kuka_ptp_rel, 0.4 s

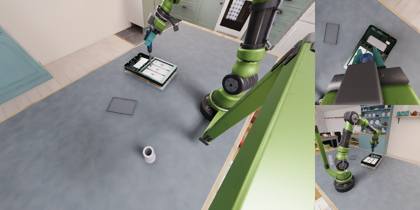R joints 21 15 14 101 17 56 -92, 476 27 219, 38 41 -83, 76 -64 3, 31. Camera 27 448 533, 36 -41 -84, -75 -67 0

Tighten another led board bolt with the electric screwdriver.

PTP_REL {A1 0.16, A2 0.02, A3 -0.02, A4 0.00, A5 0.03, A6 0.09, A7 -0.22}
GRIP(0.0)
